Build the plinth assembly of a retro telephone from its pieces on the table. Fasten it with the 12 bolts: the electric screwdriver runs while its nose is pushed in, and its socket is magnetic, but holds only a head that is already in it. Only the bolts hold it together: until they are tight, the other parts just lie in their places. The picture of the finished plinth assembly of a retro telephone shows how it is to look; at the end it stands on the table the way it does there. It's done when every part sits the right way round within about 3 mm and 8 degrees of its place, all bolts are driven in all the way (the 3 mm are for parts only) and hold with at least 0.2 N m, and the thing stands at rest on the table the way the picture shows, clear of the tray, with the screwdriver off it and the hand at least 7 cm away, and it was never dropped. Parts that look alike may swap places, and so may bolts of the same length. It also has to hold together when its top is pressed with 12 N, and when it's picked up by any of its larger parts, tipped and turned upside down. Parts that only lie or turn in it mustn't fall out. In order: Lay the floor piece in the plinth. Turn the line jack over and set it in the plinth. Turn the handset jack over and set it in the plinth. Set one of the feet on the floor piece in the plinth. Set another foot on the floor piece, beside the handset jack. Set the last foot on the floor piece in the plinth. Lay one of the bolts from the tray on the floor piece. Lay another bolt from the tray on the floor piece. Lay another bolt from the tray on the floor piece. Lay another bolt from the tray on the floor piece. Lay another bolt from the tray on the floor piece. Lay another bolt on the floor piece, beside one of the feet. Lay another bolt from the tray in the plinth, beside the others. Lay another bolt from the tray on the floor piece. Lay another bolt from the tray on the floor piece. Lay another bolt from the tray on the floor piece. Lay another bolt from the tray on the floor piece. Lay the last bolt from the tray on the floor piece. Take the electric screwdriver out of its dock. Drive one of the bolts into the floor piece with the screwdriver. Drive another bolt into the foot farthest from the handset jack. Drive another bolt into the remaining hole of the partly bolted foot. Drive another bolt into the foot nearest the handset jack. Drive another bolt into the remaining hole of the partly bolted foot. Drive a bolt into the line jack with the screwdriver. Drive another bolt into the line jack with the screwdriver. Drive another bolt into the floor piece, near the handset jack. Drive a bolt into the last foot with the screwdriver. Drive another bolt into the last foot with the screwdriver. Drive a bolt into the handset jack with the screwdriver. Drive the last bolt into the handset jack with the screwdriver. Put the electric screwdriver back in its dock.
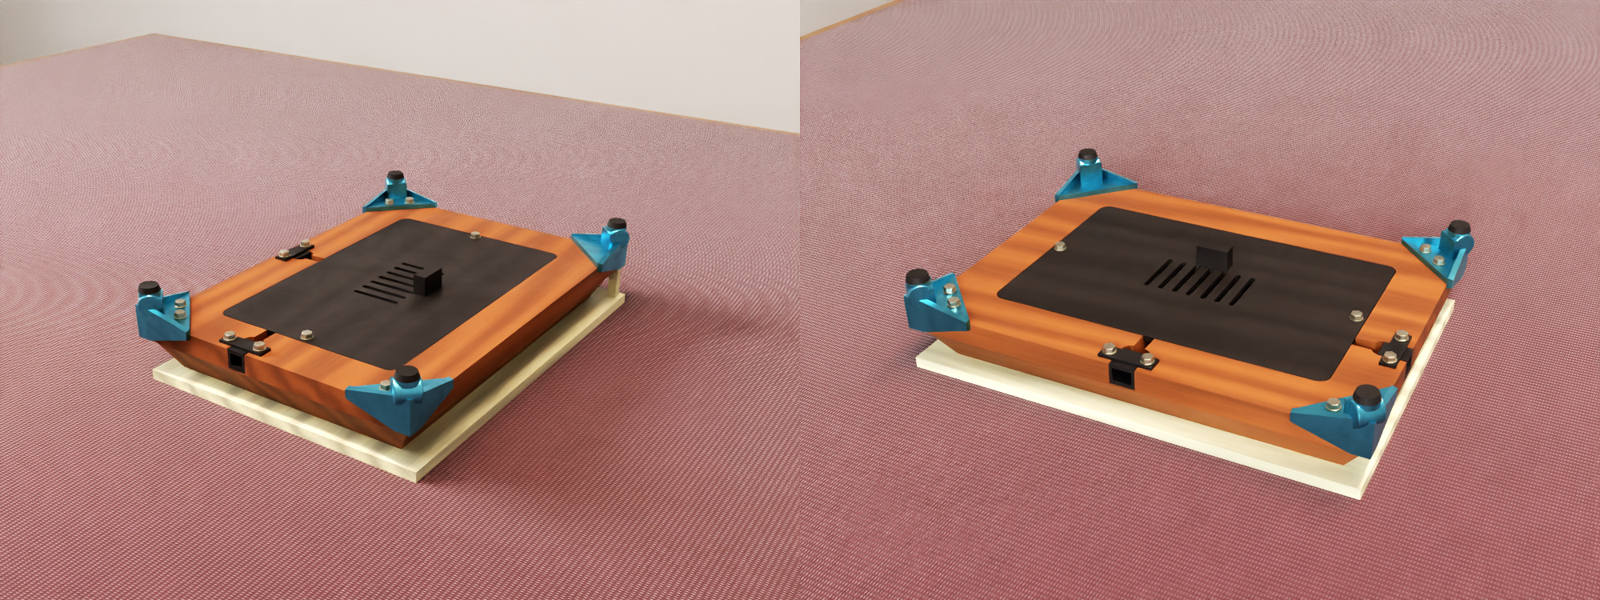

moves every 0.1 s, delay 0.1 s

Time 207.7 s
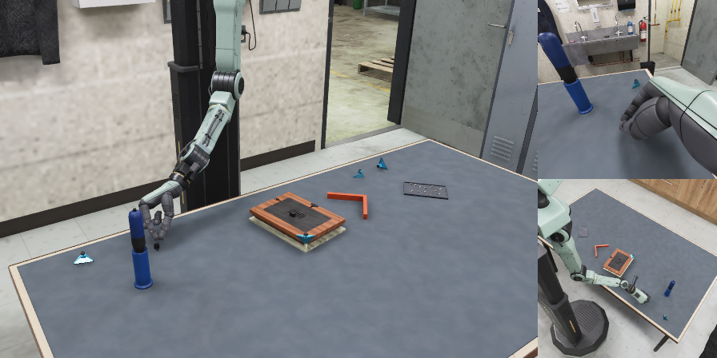C525 R424687564510574433402495479000t519545648i523561649m508553582r487550573e467613688

R501488499
hold
R500500500
hold
hold
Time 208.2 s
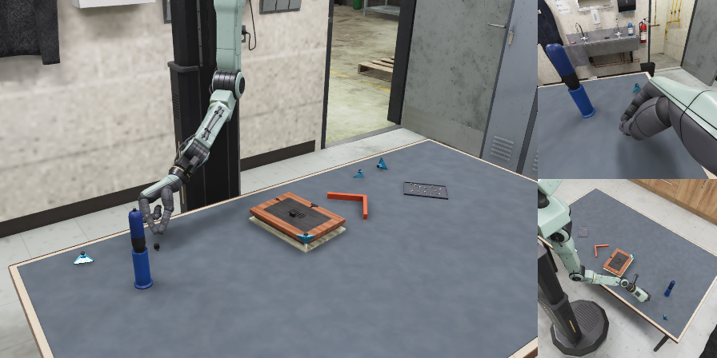C525 R424682564510574433402495479000t519545648i523561649m508553582r487550573e467614690

Ri500500501
Rt500491502i498513503m500500501
Rt499472504i497531504m500499503r500499502
Rt500459502i497547501m500499505r500499504
Rt501458498i499543497m500500506r500499506
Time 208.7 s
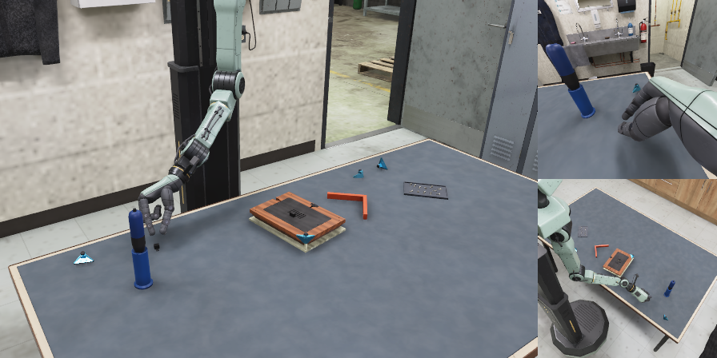C525 R424682564510574433402495479011t519534651i521577653m508553583r487549573e467614690

Rt501471497m500500503
Ri501515496m500500502r500500503
Rt500491498i500510497
hold
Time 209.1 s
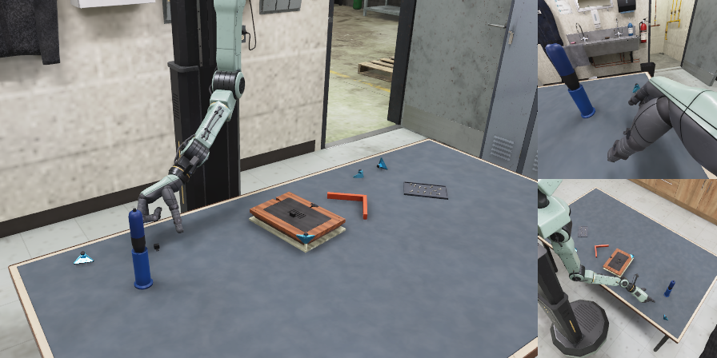C525 R424682564510574433402495479074t520492649i520618651m508552589r487548579e467614690

hold
R499502500502499500500t500508501i500496501
R497505501506498500500t500512501i500492501
R495509502509497501500t500512500i500491500
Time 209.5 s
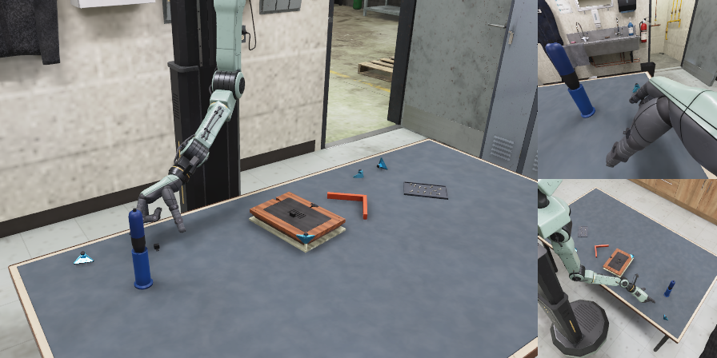C525 R424683564511574434402495479078t520489648i520621650m508552589r487549580e467614689

R495512502512496501500t500510500i500495499
R495512502513496501500t500509500i500497498
R495509501510497501500t500509500i500496499
R497506502507498500500t500509496i500493500
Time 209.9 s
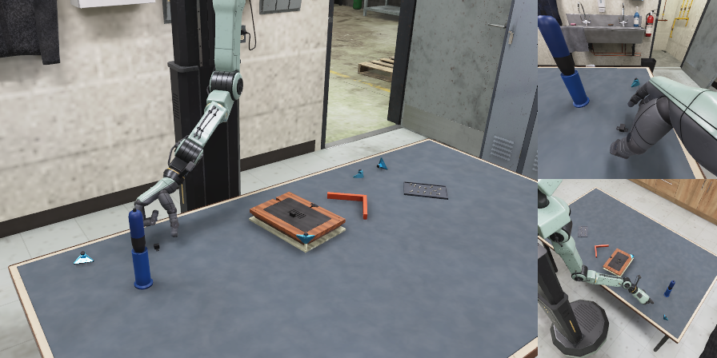C525 R422688565513584447404498473057t520504649i520610650m508552589r487549580e466613685

Rt500511488i499490495
Rt501510484i500489489
Ri501491485
Rt502506491i503492486
